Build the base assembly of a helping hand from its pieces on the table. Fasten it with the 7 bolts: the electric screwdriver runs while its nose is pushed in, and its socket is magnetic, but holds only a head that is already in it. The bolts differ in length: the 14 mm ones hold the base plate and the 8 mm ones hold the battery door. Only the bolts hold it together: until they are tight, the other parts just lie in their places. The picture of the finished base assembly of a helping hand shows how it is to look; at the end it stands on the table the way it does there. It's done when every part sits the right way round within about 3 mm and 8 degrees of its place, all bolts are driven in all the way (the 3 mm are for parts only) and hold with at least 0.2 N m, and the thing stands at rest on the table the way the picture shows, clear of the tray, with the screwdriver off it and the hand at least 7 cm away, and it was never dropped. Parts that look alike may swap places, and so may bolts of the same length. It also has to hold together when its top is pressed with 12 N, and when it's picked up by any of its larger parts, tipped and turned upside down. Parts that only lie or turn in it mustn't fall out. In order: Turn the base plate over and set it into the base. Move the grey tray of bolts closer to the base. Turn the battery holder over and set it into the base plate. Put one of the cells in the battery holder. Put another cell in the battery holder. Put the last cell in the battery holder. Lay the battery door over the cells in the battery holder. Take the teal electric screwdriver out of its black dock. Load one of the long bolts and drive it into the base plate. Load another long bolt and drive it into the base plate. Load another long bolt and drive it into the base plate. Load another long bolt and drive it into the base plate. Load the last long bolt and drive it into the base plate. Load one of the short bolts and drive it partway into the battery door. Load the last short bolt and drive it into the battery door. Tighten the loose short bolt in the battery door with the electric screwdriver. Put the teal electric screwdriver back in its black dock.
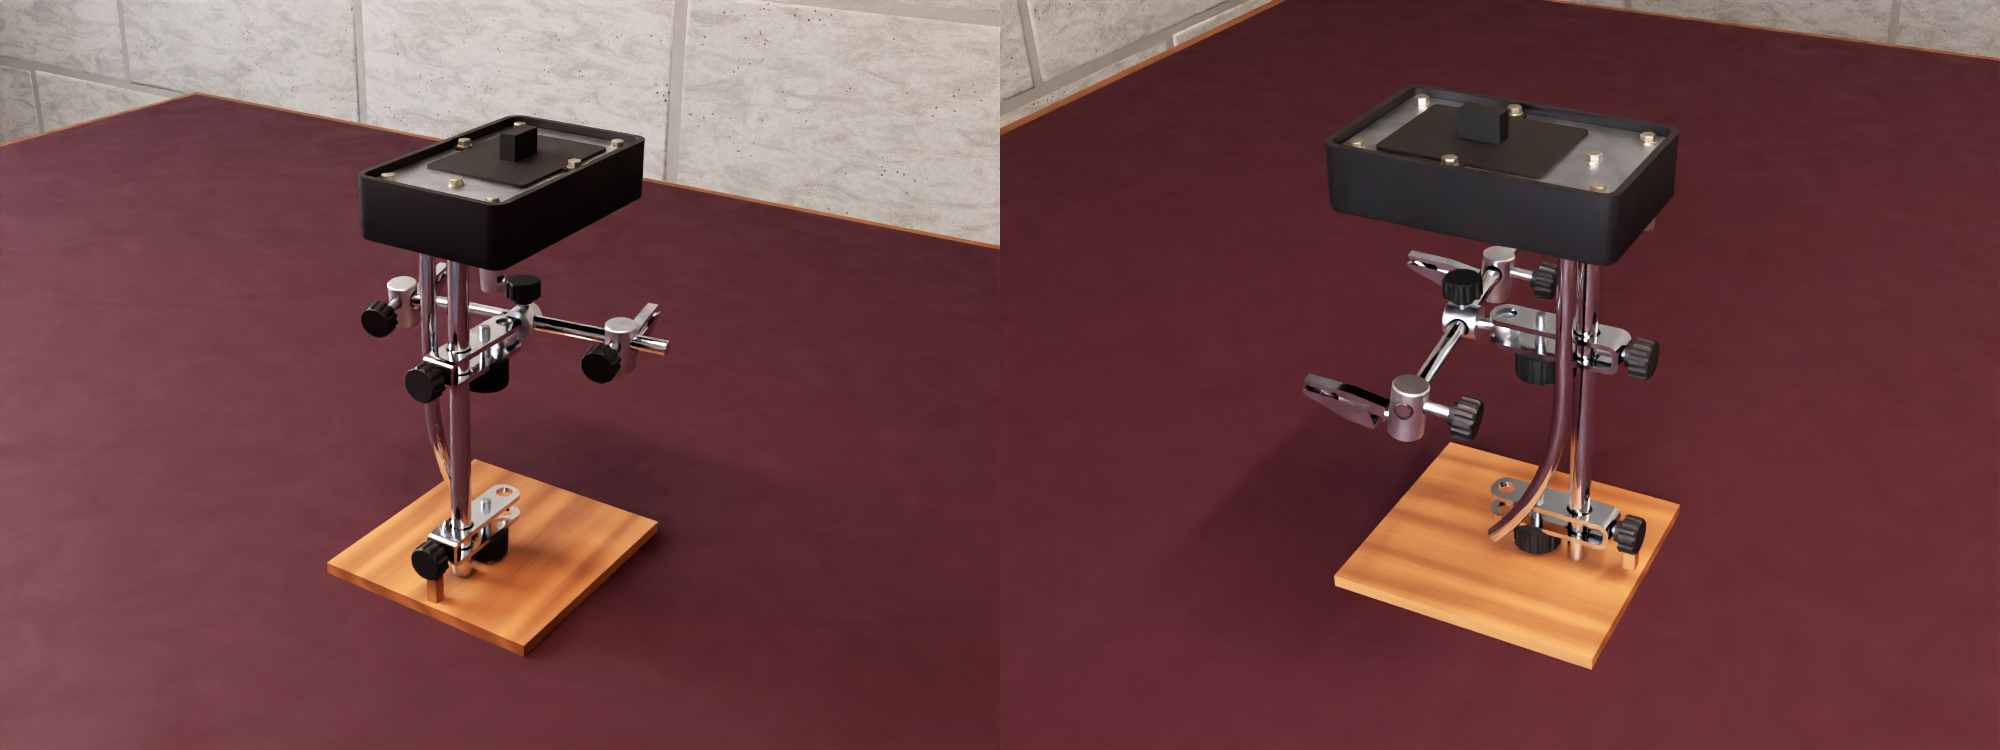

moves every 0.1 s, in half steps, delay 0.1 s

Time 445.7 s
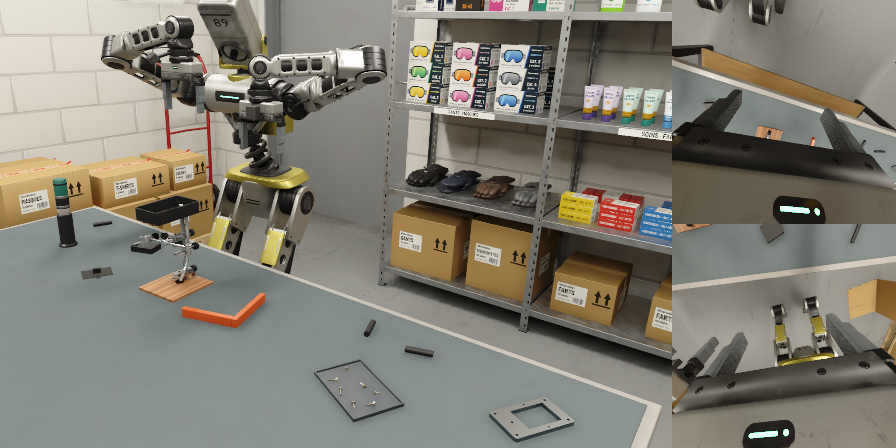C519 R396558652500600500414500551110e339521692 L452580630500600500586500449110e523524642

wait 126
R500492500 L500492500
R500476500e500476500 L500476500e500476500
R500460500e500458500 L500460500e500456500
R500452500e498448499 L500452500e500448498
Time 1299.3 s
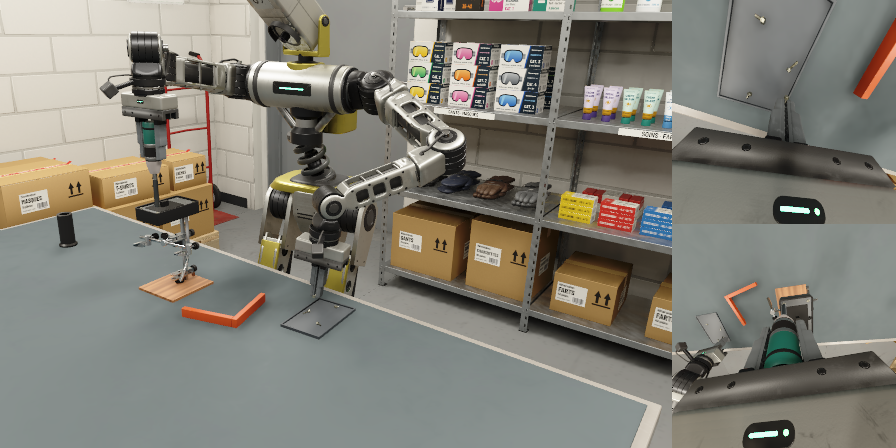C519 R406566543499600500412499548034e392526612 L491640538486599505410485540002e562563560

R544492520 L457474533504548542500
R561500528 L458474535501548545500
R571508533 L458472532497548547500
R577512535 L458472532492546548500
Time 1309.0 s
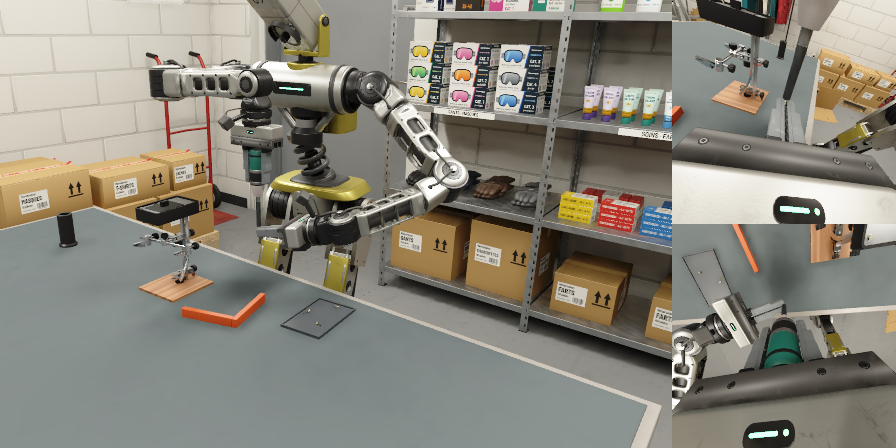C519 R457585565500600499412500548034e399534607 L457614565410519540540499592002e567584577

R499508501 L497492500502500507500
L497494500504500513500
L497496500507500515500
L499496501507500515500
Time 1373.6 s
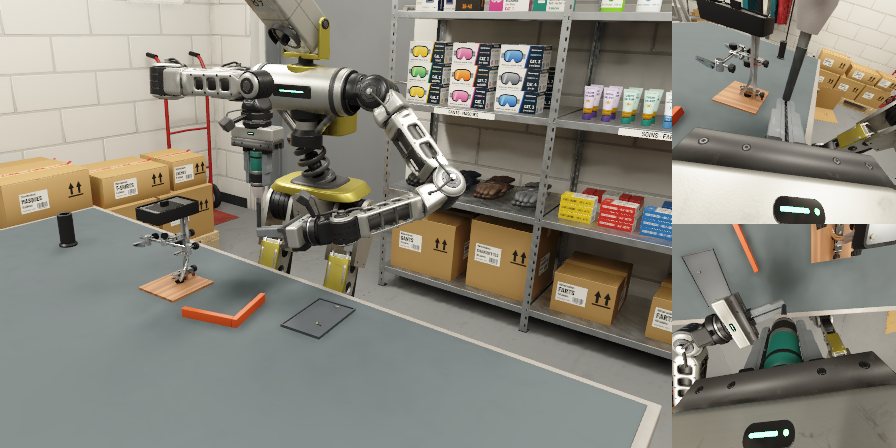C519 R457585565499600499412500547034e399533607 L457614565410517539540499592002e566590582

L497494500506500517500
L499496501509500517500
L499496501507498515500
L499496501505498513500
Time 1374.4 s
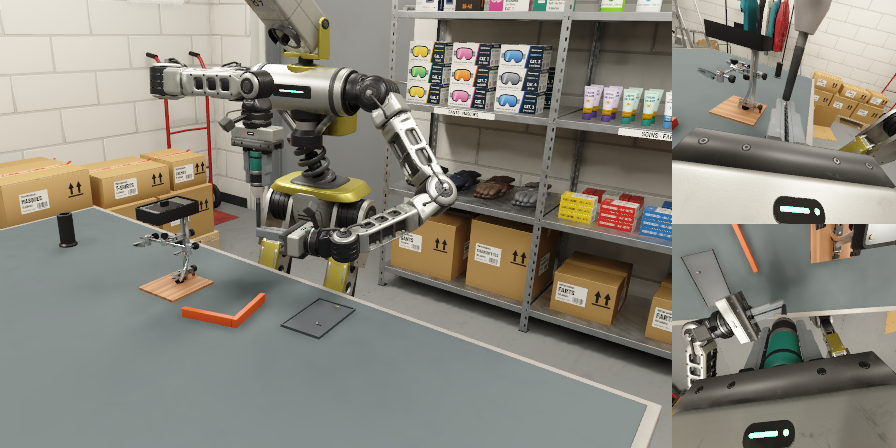C519 R457585566499600499412499547034e399533607 L457614566408500540540500592002e563596586

R500492500
hold
R501496501 L500502500
hold
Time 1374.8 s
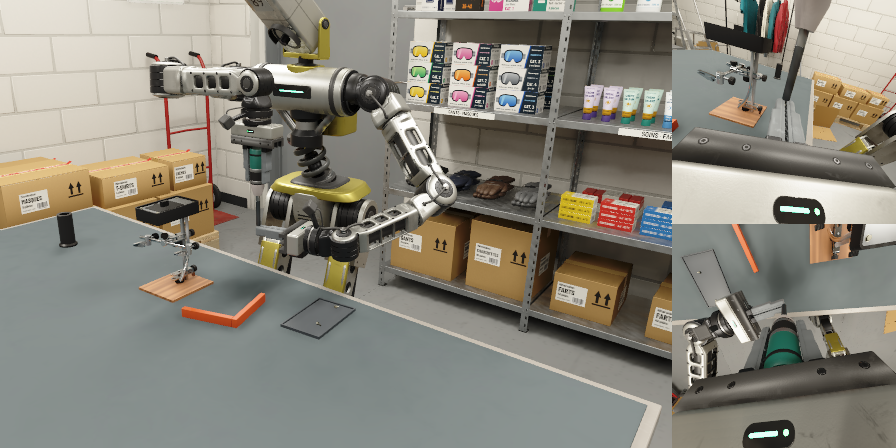C519 R457584566499600499412499547034e399532607 L456613566408500540540500592001e563596586

hold
hold
hold
hold
R500496500
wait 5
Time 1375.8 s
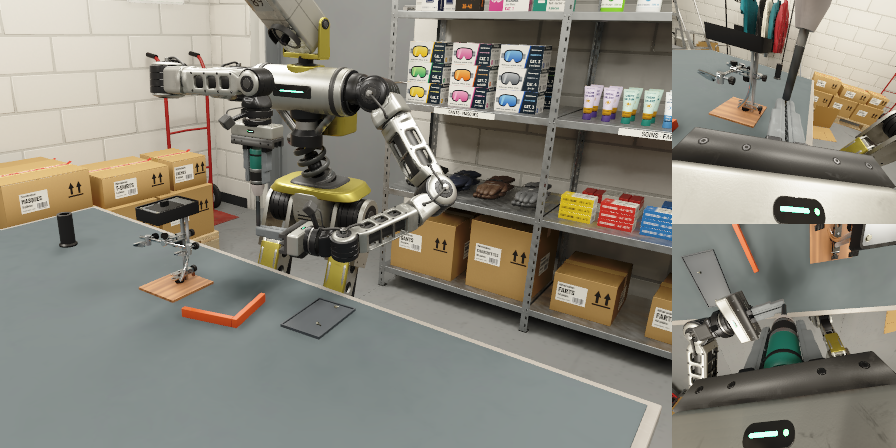C519 R457584566499600499412499547034e399532607 L456613566408499540540500592001e563596586

hold
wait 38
L500500500500500500514
L500502500501500499509
hold
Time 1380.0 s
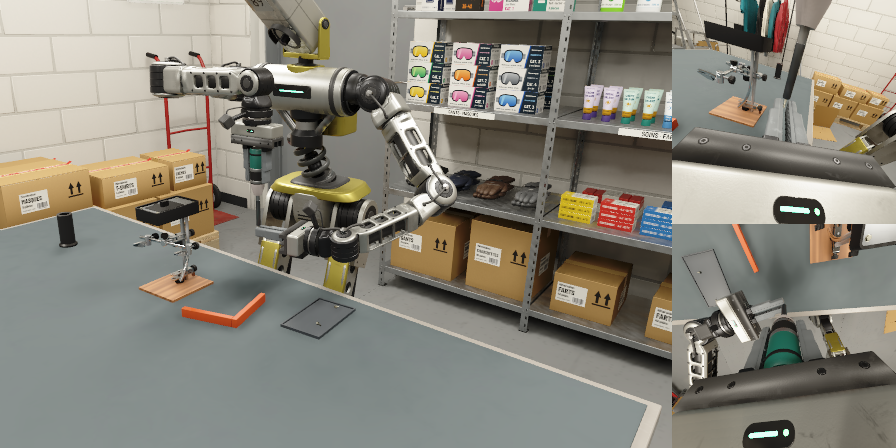C519 R457584566499600499412499547034e399532607 L457614566408500540540500592015e563596586

hold
hold
L503498500
L508498497
R500492500 L517502491499502499500
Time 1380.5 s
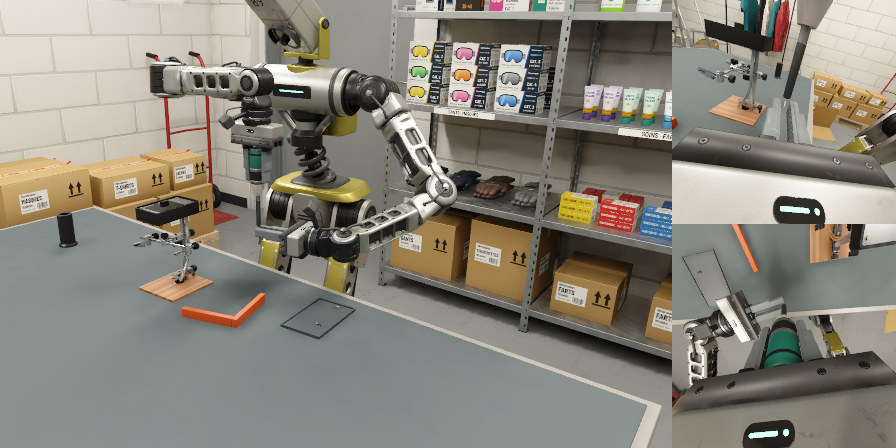C519 R457584566499600500412499547034e399532607 L457614566408500540540499592010e563596586

R500484500 L528504485496502496500
R494474500 L535508472490500487500
R483464500 L540516458484500476500
R463458498 L541524445475502462500
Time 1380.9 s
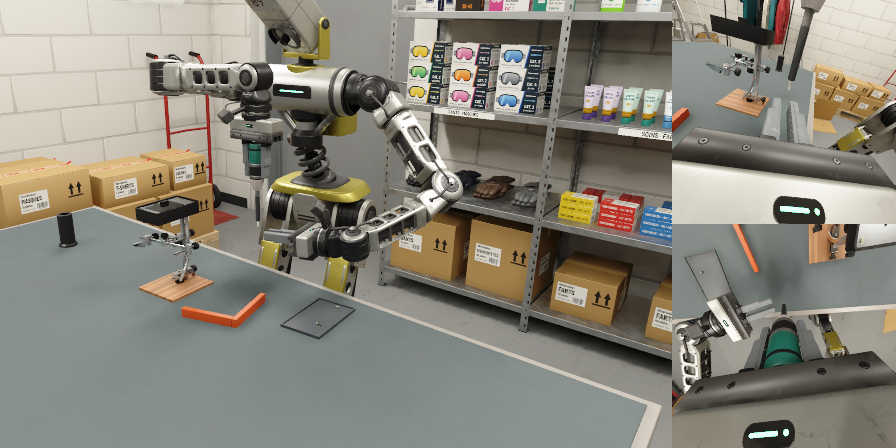C519 R456580566499600499412499547034e399531608 L463615561409508540540502592010e566593585

R443460498 L543534435469504451500
R428462497 L544536428464504446500
R419464497 L545538427462506441500
R414464498 L547536425462506441500
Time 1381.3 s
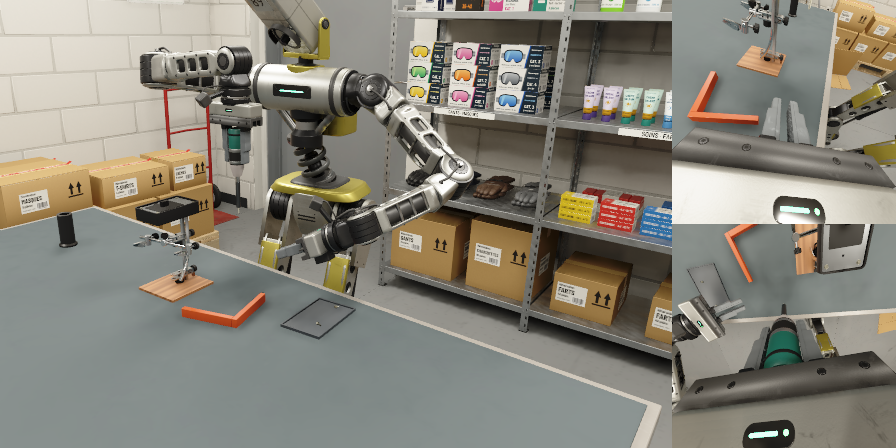C519 R444572565499600499412500547034e392528612 L472622547420548535544508589010e569582576

R412464496 L551534424463508440500
R414466495 L552532423465510441500
R415466496 L554530421466510440500
R424472496 L552530423466510440500
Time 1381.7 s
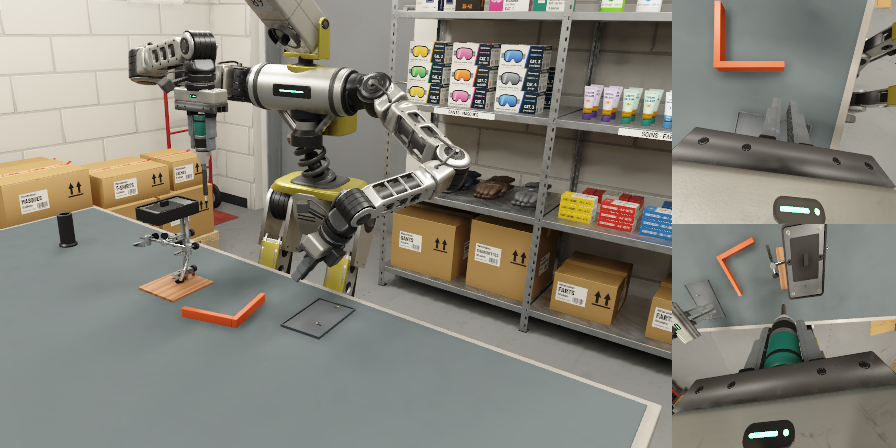C519 R425565564499600500412500547034e383525619 L483629531451584522554509584010e565574566

R436482497e479486524 L551528424469512440500
R456496497e486484520 L547528434475510448500
R474506498 L539528448479508458500
R489510500e496494507 L526530467487506471500
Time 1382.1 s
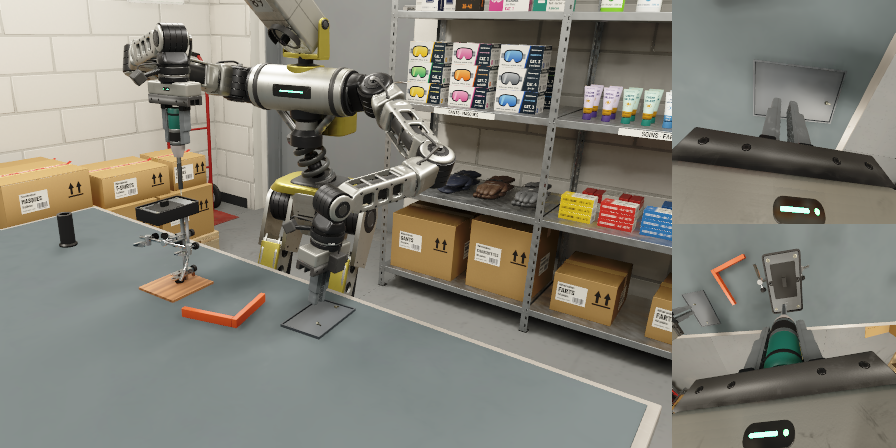C519 R413562564499600500412500547034e378523624 L493635515490599505562503578010e555571559

R497510500 L511530483493504485500
R500506500 L504524493497502494500
L501518499
L499510501
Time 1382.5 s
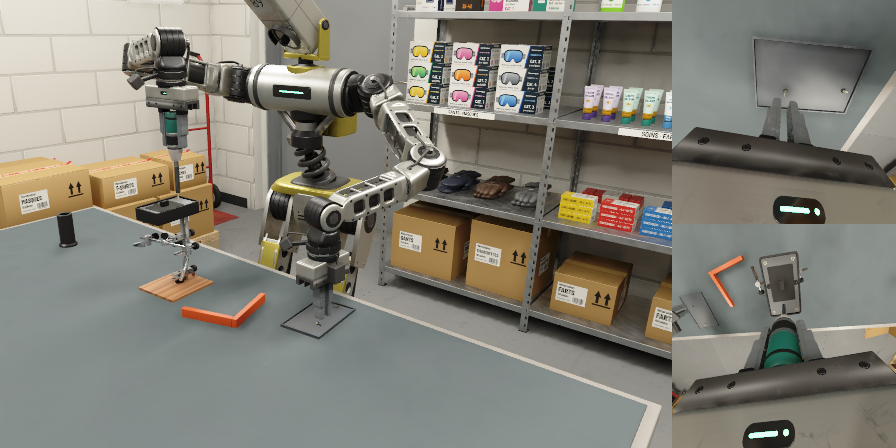C519 R412564563499600500412499547034e377523625 L496640512501600500564500577010e550572558

hold
hold
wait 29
R502498504
R503500506
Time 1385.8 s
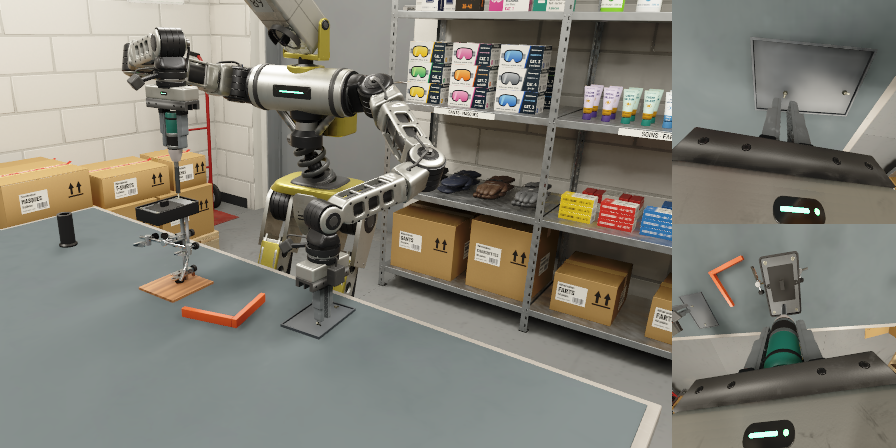C519 R412564563499600500412499547034e377523625 L496641512500600500564500577010e550573558

R504500507
R503502506
R502506504
R499508501
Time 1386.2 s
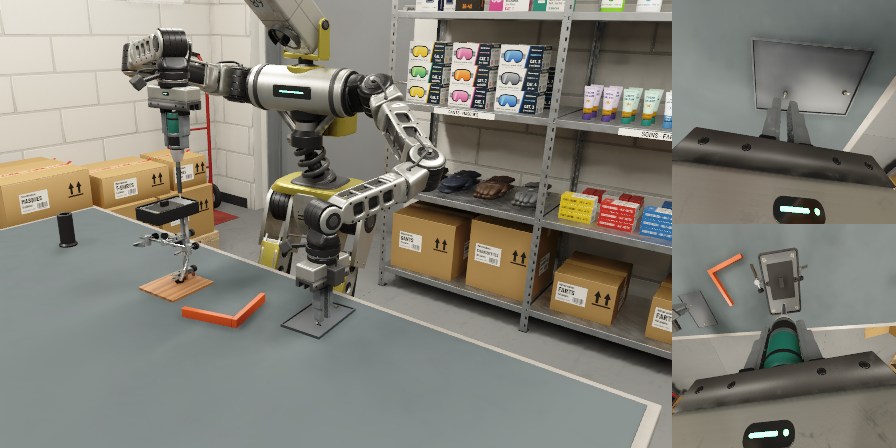C519 R413565565499600500412499547034e377523626 L496641512500600500564500577010e550573558

R499510501
R500508500
R500508500
R501508499
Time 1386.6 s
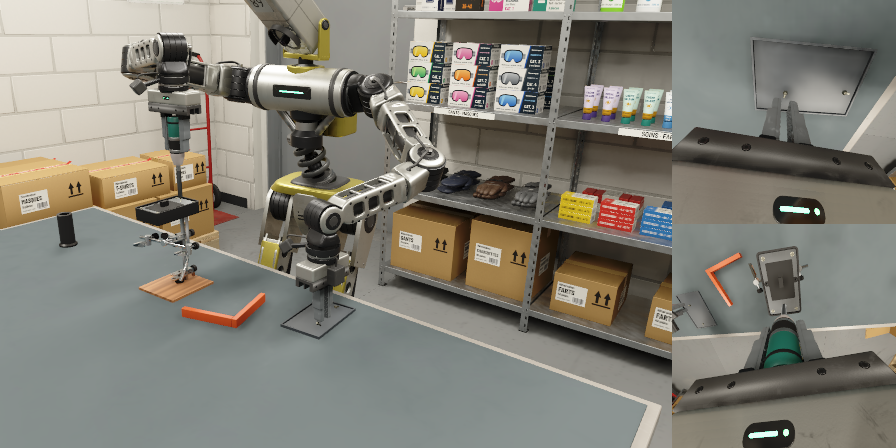C519 R413567565499600500412500547034e376524626 L496641512500600500564500577010e550573558

R500508500
R500506500
R500504500
R500498500
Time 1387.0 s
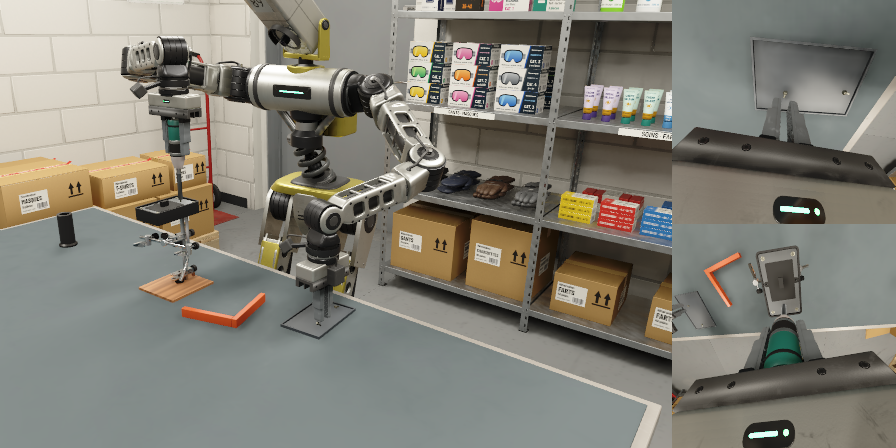C519 R413569565499600500412499547034e376525626 L496641512500600500564500577010e550573558

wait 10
R500502500
R500506500
R500510500
R500512500
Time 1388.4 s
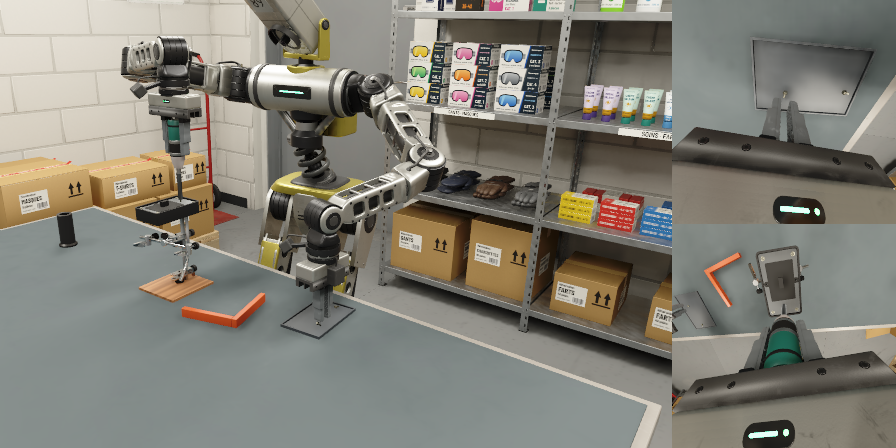C519 R413569565499600500412499547034e376525626 L496641512500600500564500577010e550573558

hold
hold
R500510500
hold
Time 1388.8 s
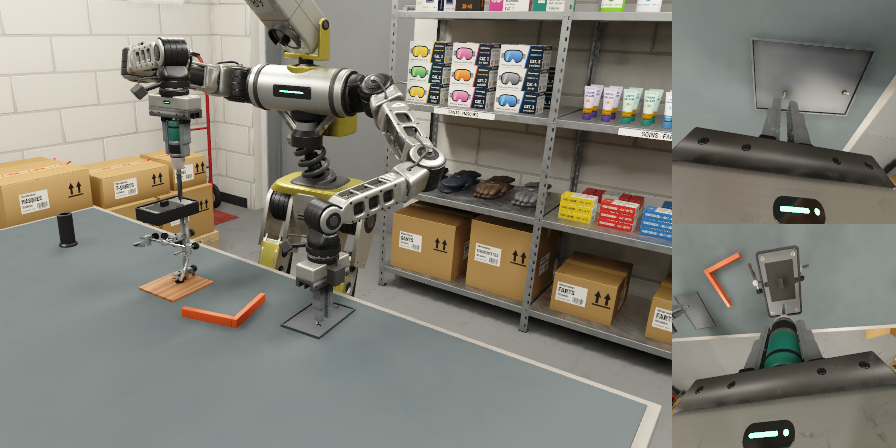C519 R413569565499600499412499547034e376525626 L496641512500600500564500577010e550573558

hold
hold
R500510500
hold
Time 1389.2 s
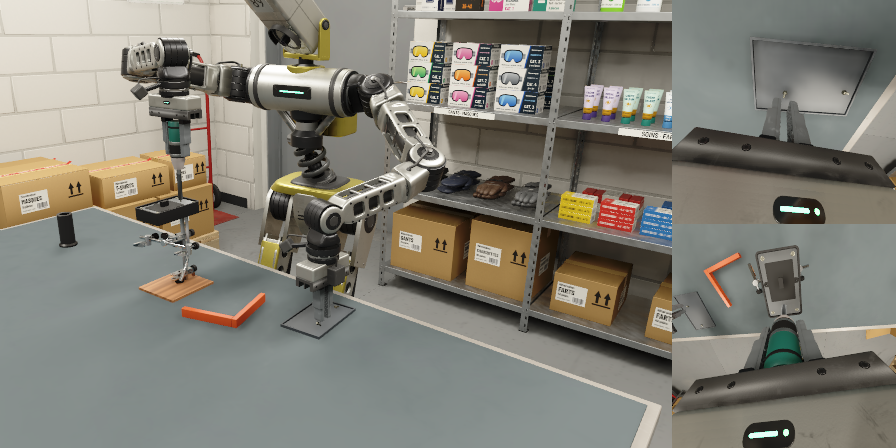C519 R413569565499600499412499547034e376525626 L496641512500600500564500577010e550573558

hold
R500510500
hold
R500512500
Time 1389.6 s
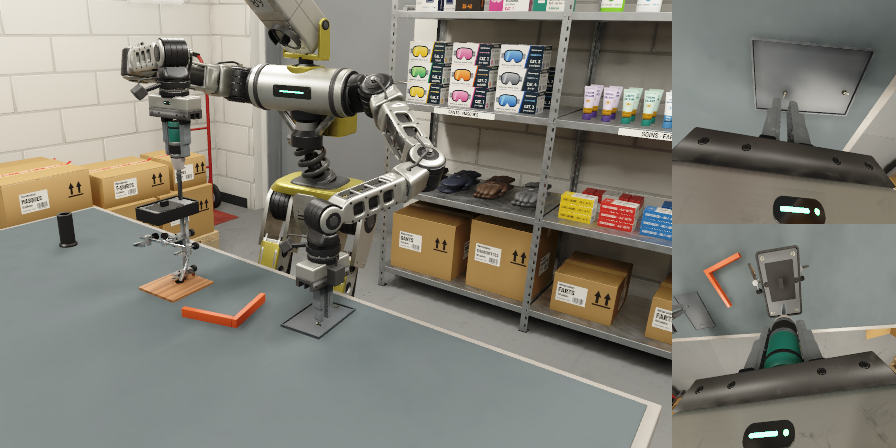C519 R413570565499600499412499547034e376525626 L496641512500600500564500577010e550573558

hold
hold
hold
hold
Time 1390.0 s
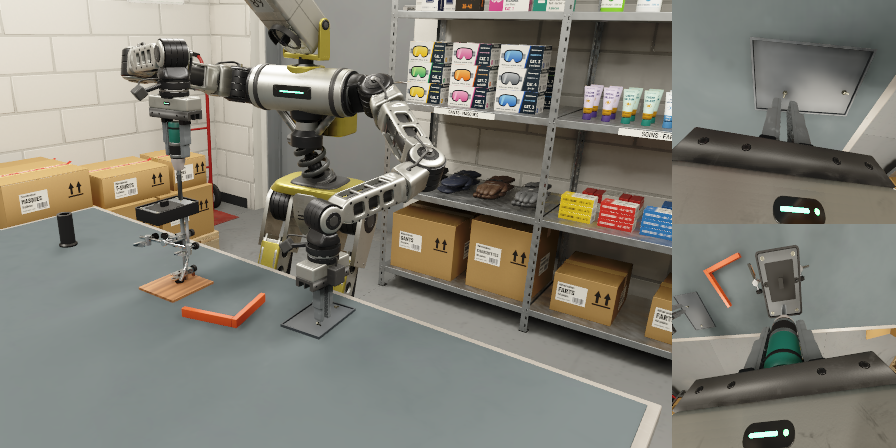C519 R413570565499600499412499547034e376526626 L496641512500600500564500577010e550573558

hold
hold
hold
hold
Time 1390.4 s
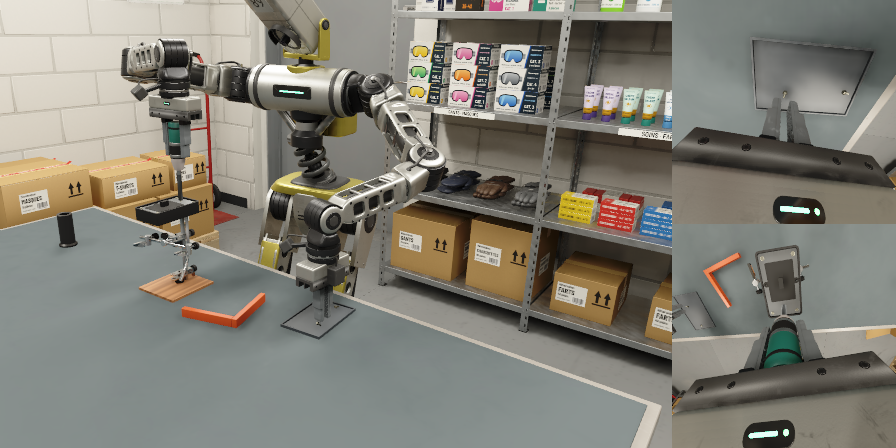C519 R413570565499600499412499547034e376526626 L496641512500600500564500577010e550573558

R500512500
hold
hold
hold
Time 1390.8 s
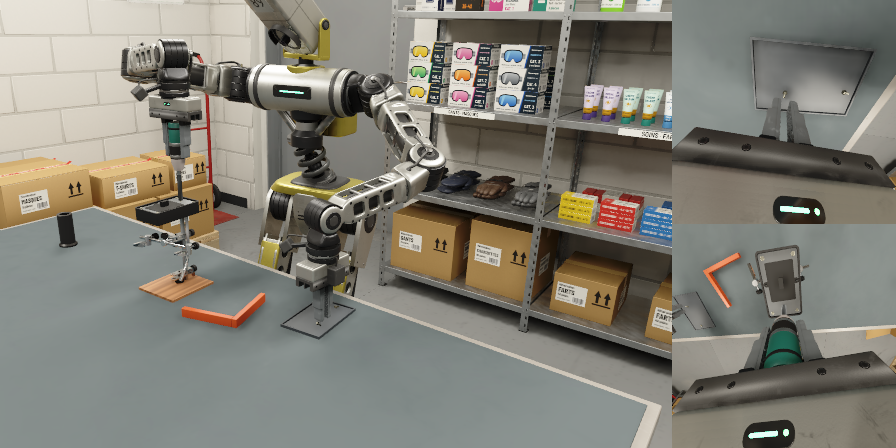C519 R413570565499600499412499547034e376526626 L496641512500600500564500577010e550573558

hold
hold
hold
hold
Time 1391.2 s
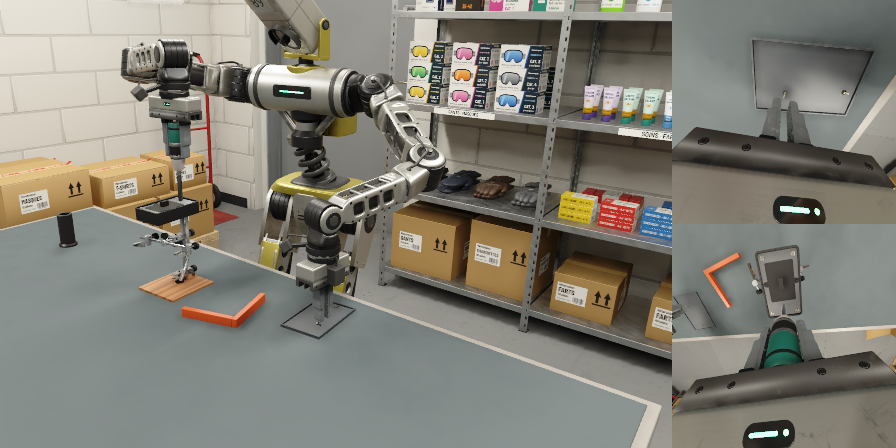C519 R413570565499600499412499547034e376526626 L496641512500600500564500577010e550573558

hold
R500512500
hold
hold
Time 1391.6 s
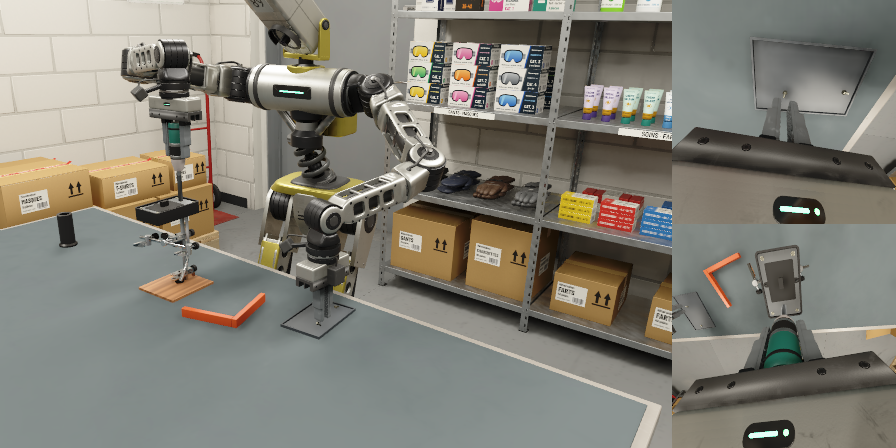C519 R413570565499600499412499547034e376526626 L496641512500600500564500577010e550573558

hold
hold
hold
hold
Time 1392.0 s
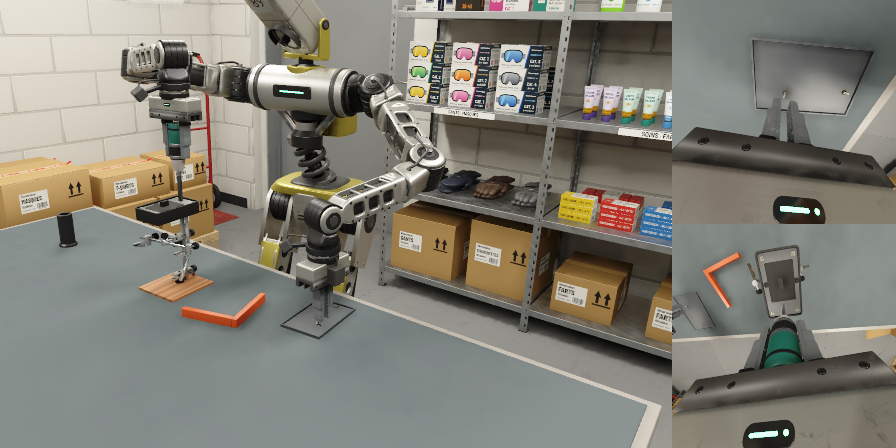C519 R413571565499600499412499547034e376526626 L496641512500600500564500577010e550573558

hold
hold
R500512500
hold
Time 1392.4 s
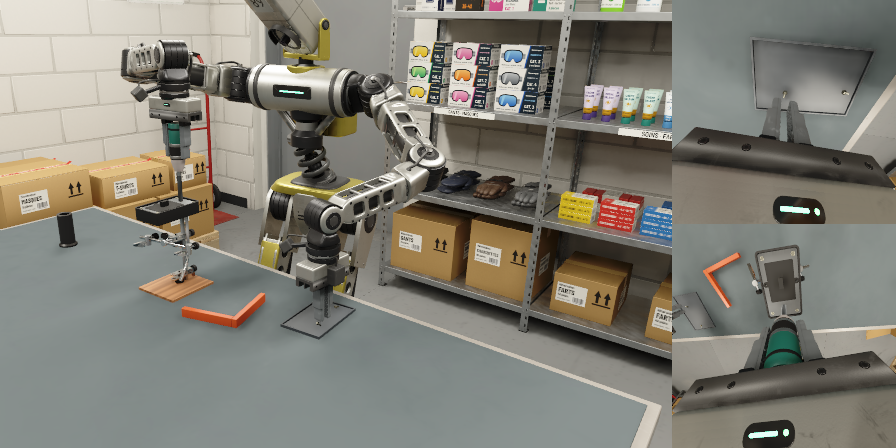C519 R413571565499600499412499547034e376526626 L496641512500600500564500577010e550573558

hold
hold
hold
hold
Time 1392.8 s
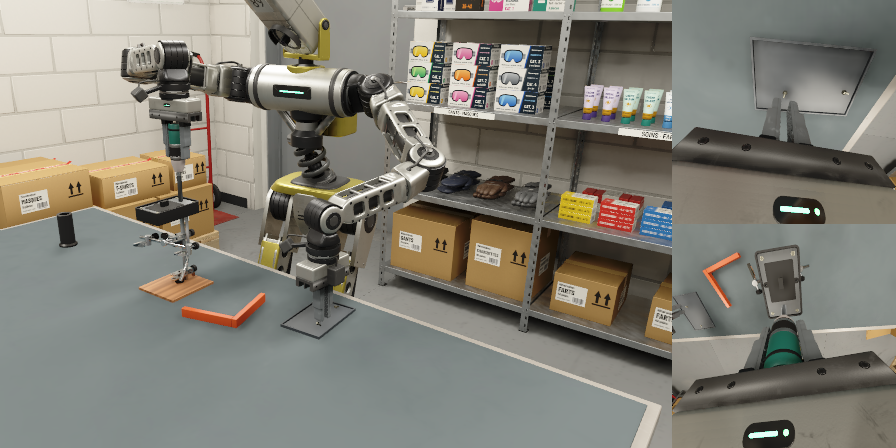C519 R413571565499600499412499547034e376526626 L496641512500600500564500577010e550573558

hold
hold
hold
R500512500
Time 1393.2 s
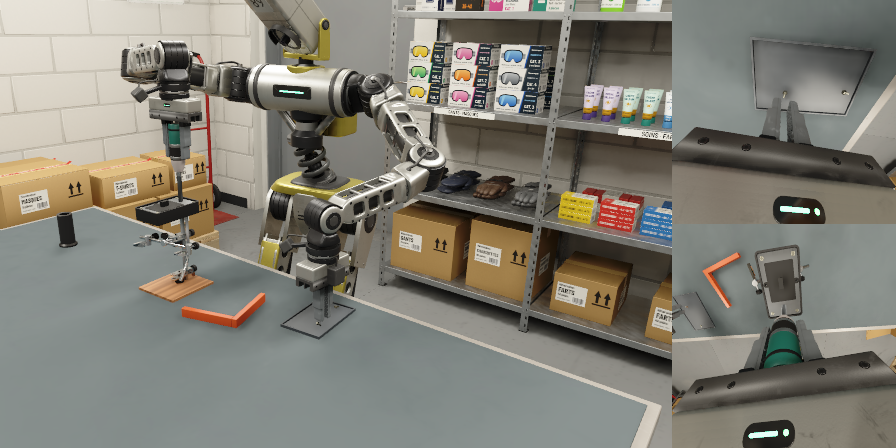C519 R413571565499600499412499547034e376526626 L496641512500600500564500577010e550573558

hold
R500510500
hold
hold
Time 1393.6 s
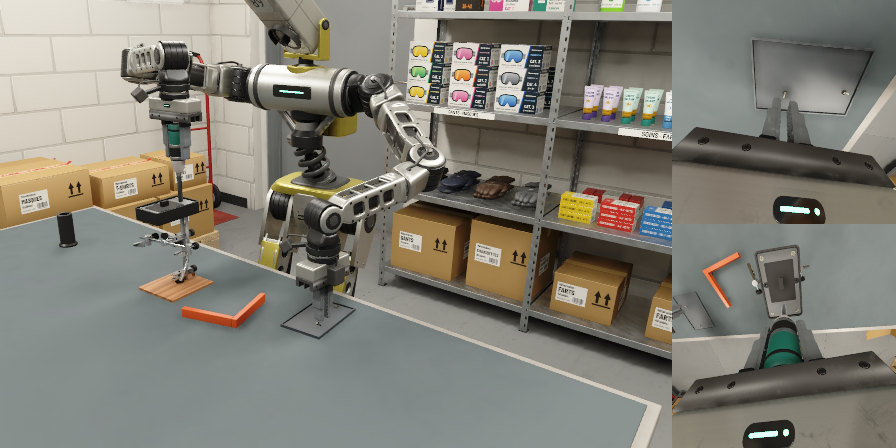C519 R413571565499600499412499547034e376526626 L496641512500600500564500577010e550573558

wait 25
R500506500
R499502501
R499498501
R500496500
R500494500
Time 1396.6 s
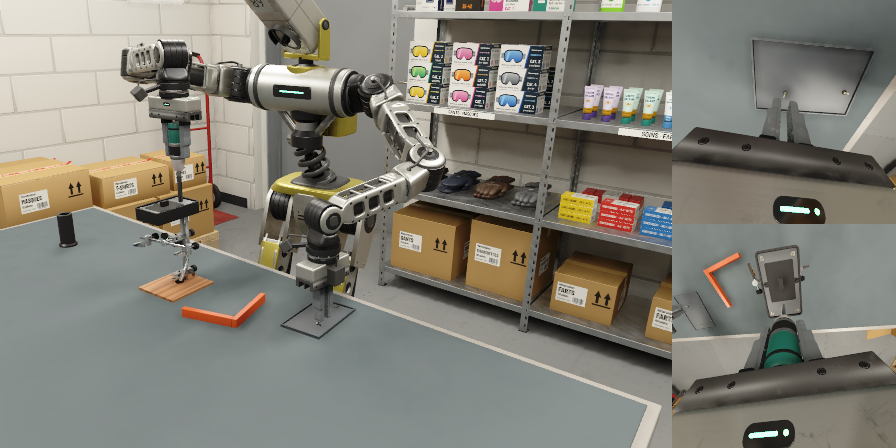C519 R413570565499600499412500547034e376526626 L496641512500600500564500577010e550573558

R500490500
R500488500
hold
hold
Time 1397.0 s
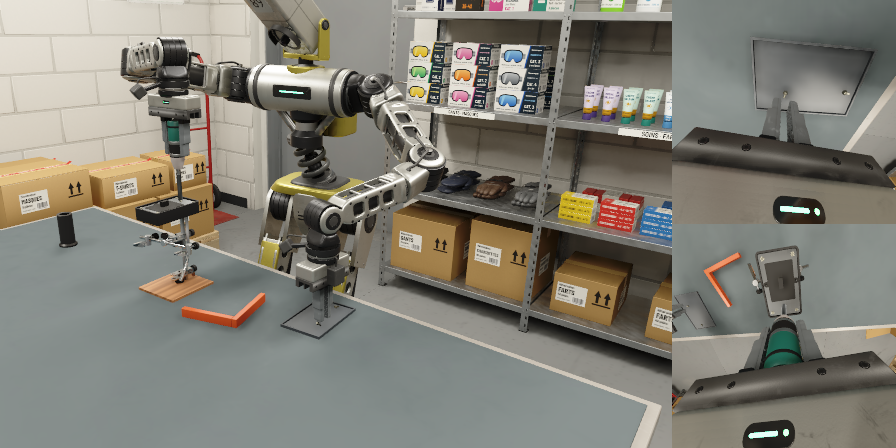C519 R413569565499600500412500547034e376525626 L496641512500600500564500577010e550573558

hold
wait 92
L500502500
L500506500
L500508500500498500500
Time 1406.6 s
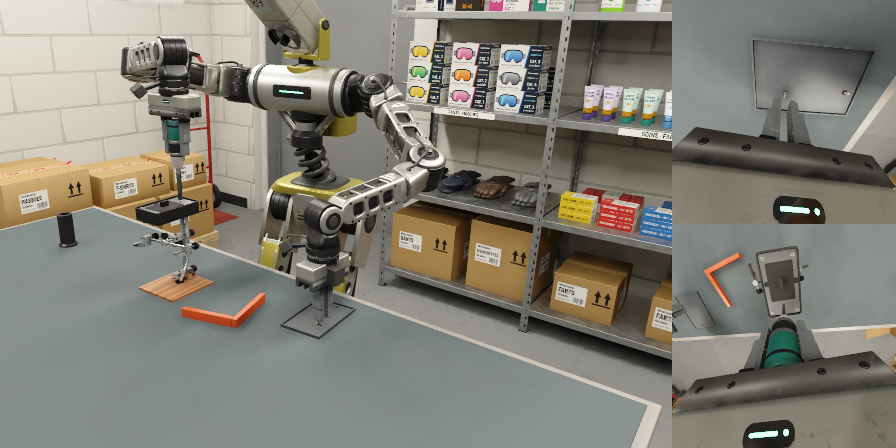C519 R413569565499600500412499547034e376525626 L496641512500600500564500577010e550573558

L501510499
L501510499
L500510500
L500508500
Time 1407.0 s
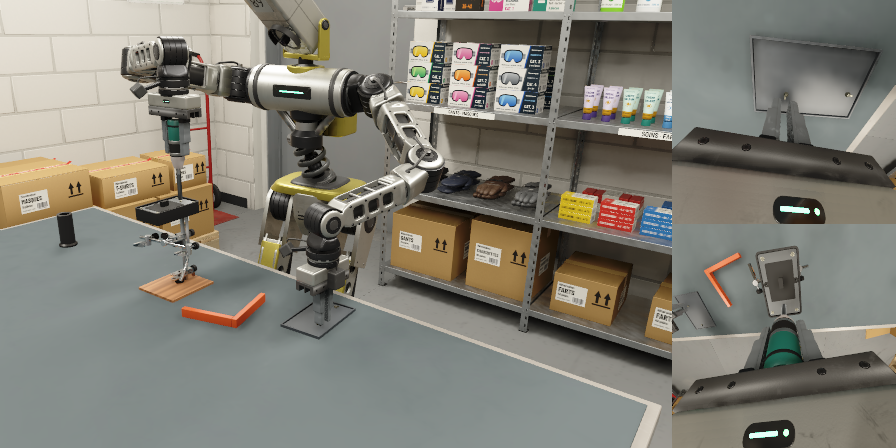C519 R413569565499600500412499547034e376525626 L496643512500600500563500577010e549573558

L500508500
L501508499
L500510500
L500510500
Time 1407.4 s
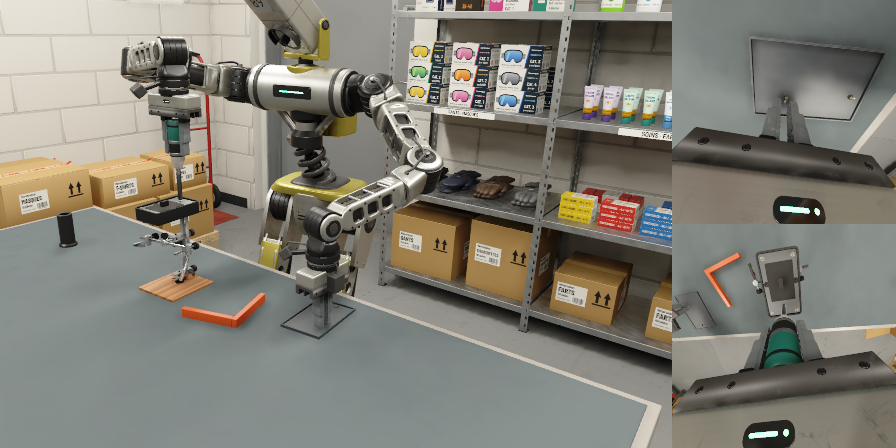C519 R413569565499600500412499547034e376525626 L496645512500600500563500577010e548574558

L500508500
L500500500
hold
hold
hold
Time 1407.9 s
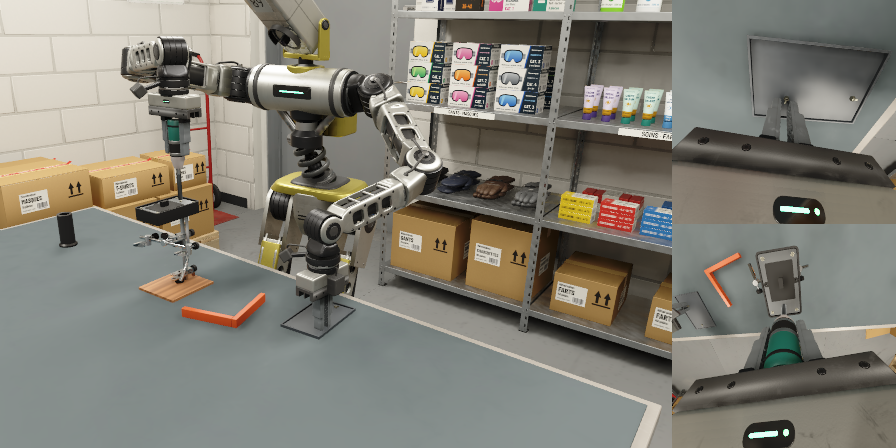C519 R413569565499600500412499547034e376525626 L496646512500600500563500577010e548574558

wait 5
L500500500500500500490
hold
hold
hold
hold
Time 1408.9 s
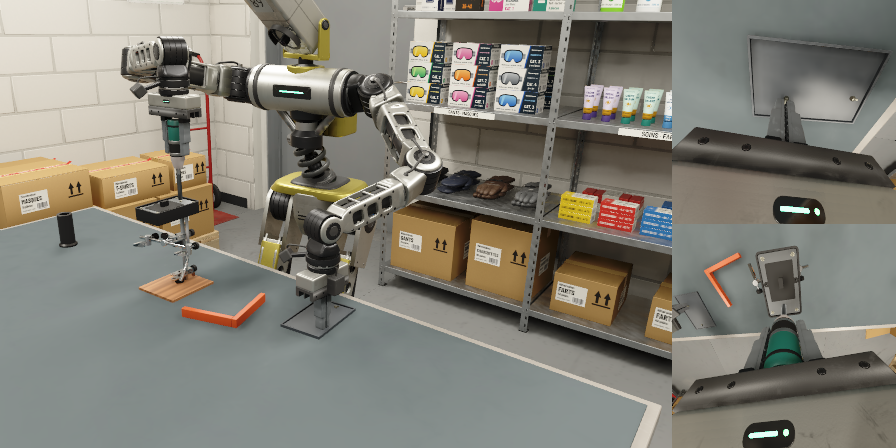C519 R413569565499600500412499547034e376525626 L496646512500600500563500577002e548574558

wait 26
R500496500 L500496500
R500494500 L499492501
R500488500 L493484510502498507500
R503482500 L485476522506496514500
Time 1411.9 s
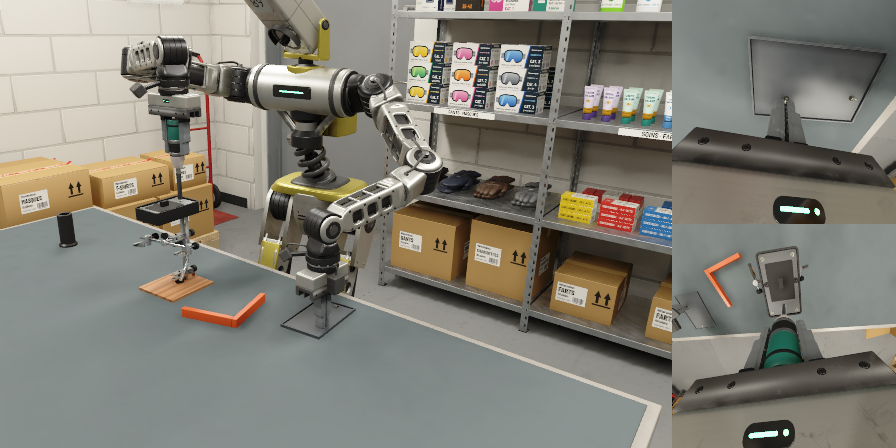C519 R413568565499600500412499547034e376525626 L496646512500600500563500577002e548574558

R513480501 L473470540512494525500
R526482502 L457466559518492534500
R544492501 L448462572521490542500
R564502500 L442460578525490549500
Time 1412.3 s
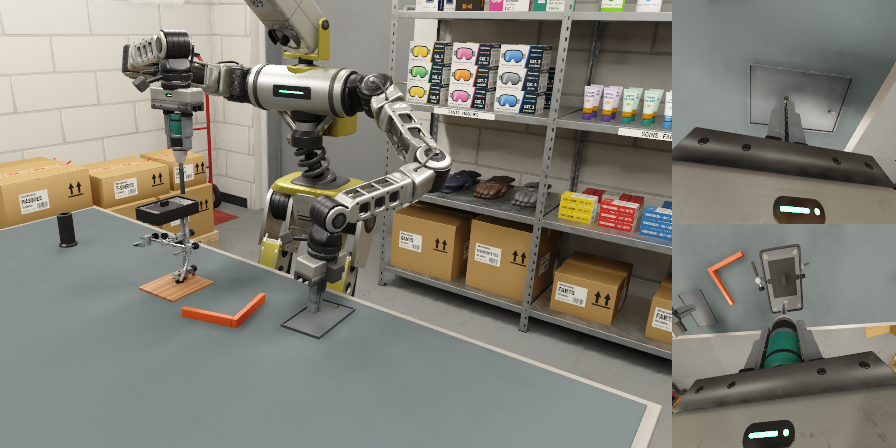C519 R415565565499600500412499548034e377523625 L490640520483598507560504580002e555574560

R578510500 L441458579529490550500
R582514501 L441456579529490550500
R584516503 L439456580529490550500
R585516501 L441456582531490549500
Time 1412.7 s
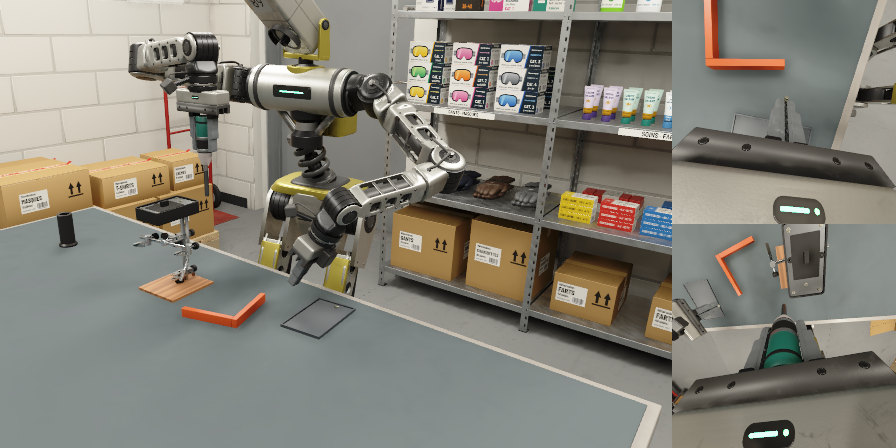C519 R430567565499600500412499547034e384523619 L477631536450583522551508586002e563576566

R585516501 L441456582531492549500
R581516503 L444454579531492549500
R569518503 L448456575529494545500
R555522500 L456460566526496539500
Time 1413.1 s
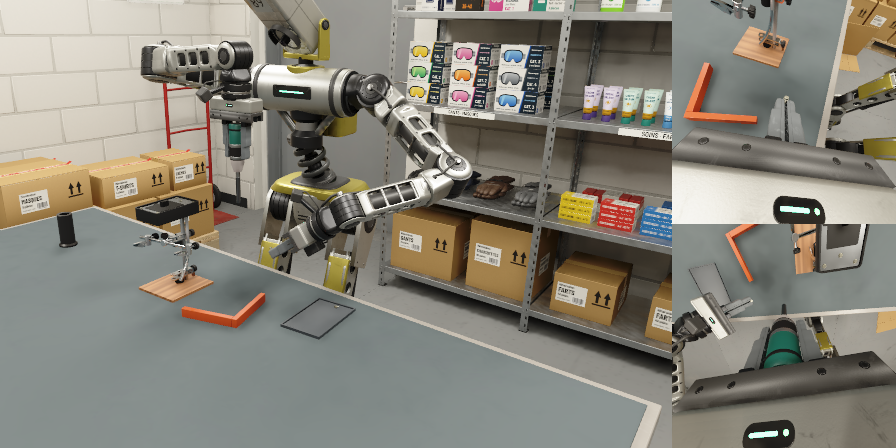C519 R448571565499600500412499547034e394524612 L465621554423554533543505590002e568581573

R535528498 L467470549520496531500
R520528500 L478480532515498520500
R507522501 L489490517507500510500
R501514501 L496496507
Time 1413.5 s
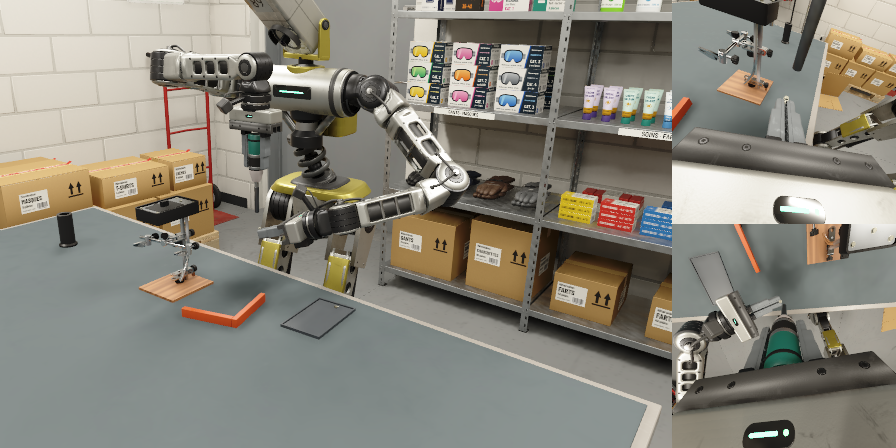C519 R457576565499600500412499547034e399526608 L458615564412530538540500592002e568587579

R500508500
hold
hold
hold
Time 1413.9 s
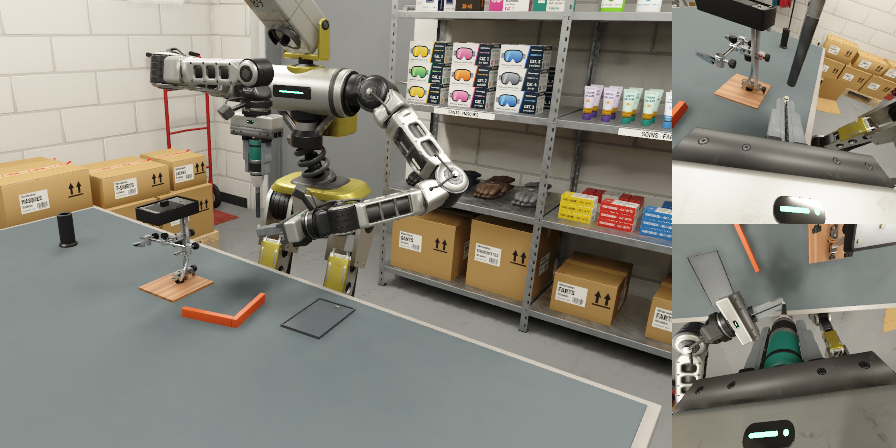C519 R457579565499600500412499547034e399527608 L457614565412528538540500592002e568588580

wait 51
R500500500
R500508500
R500516500
R500518500
R500514500
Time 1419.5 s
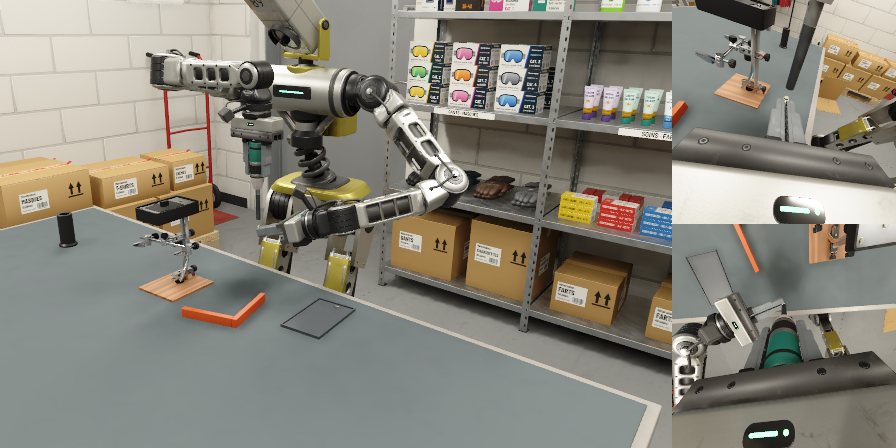C519 R457581565499600500412499547034e399528608 L457614565412528538540500592002e568588580

R500512500 L499498501
R500508500
R499504499
R500502497
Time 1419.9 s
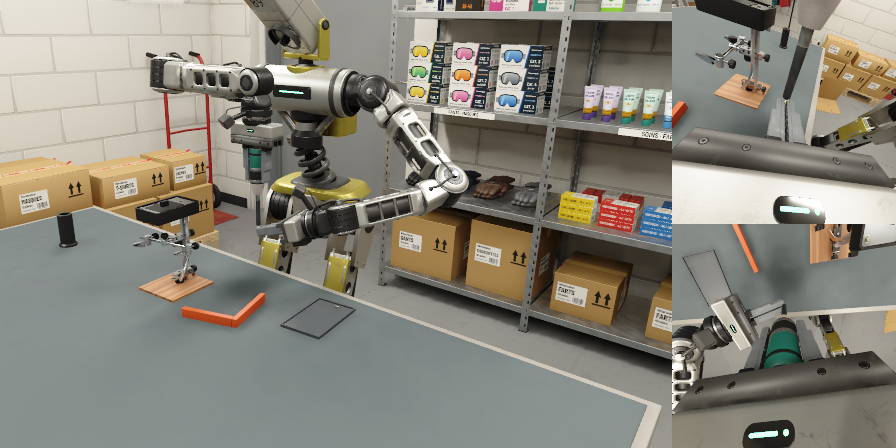C519 R457584565499600500412499547034e399530608 L457614565412528538540500592002e568588579

hold
R503498500
hold
R503498503
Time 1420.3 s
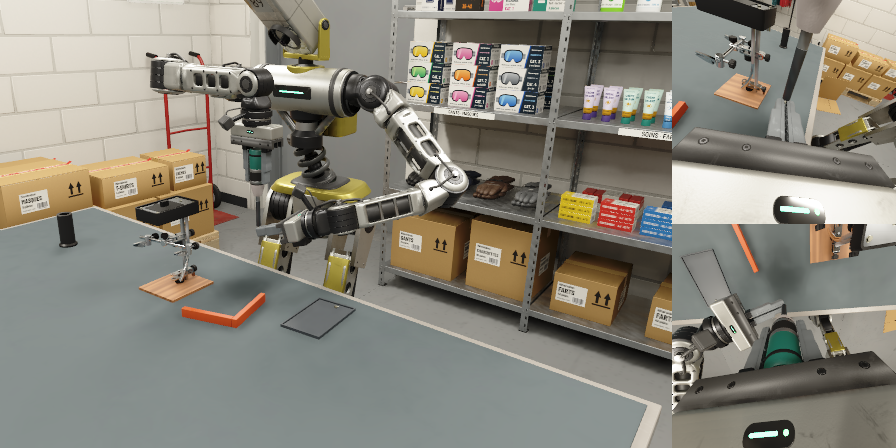C519 R457584565499600500412499547034e399530608 L457614565412528538540500592002e568588579

R502498504
R500498503 L500500500
R499498501
R497498500
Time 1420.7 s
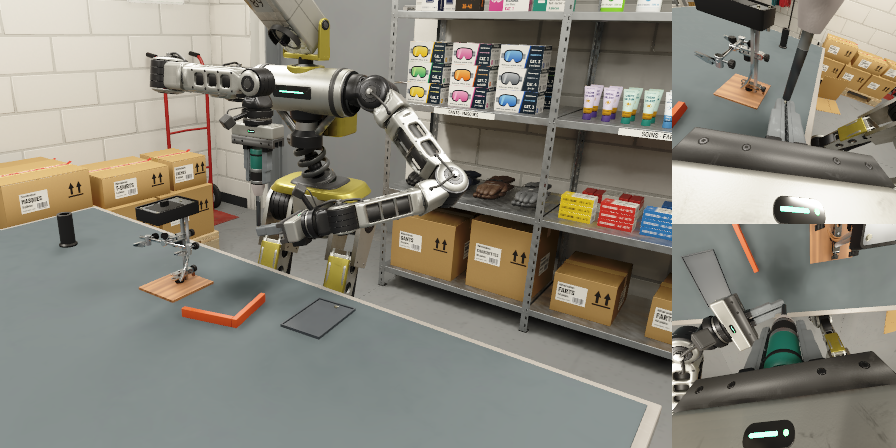C519 R457584566499600499412499547034e399530608 L457614565412528538540500592002e568588579

R496498499
R497498497
R499500499
R503504500
